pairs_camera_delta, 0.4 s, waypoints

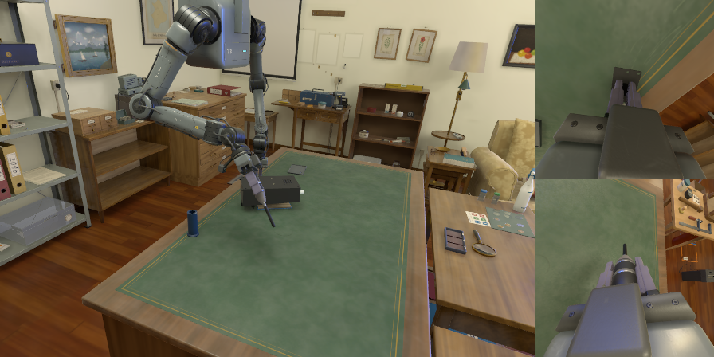R -30 40 1099, 43 88 -19, -18 -13 -98, 37. L -54 0 1850, -6 92 39, -100 -4 -5, 10. Base. Camera 750, 5 -92 -40

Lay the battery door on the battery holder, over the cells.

R: position x=+0 y=-1 z=+0 rotation rx=-0.1 ry=+0.0 rz=-0.1 grip=-10 | L: position x=+0 y=-6 z=-2 rotation rx=+0.1 ry=-0.4 rz=-0.2 grip=-10 | base forward=+0 left=+0 turn_left=+0.0
